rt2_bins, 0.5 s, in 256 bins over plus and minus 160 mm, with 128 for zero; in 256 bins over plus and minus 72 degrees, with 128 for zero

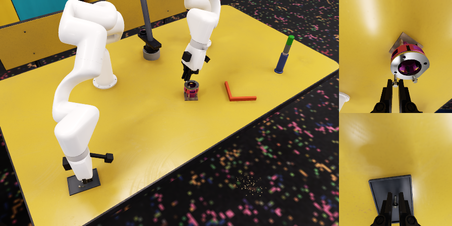R 563 -636 802, 0 0 -100, 94 -35 0, 11. L 380 -37 881, -1 -33 -94, 100 1 -1, 11. Camera 1148 -681 1674, -56 40 -73, 57 82 1

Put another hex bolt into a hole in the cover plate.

0 128 128 120 128 128 128 223 128 128 122 128 128 128 255
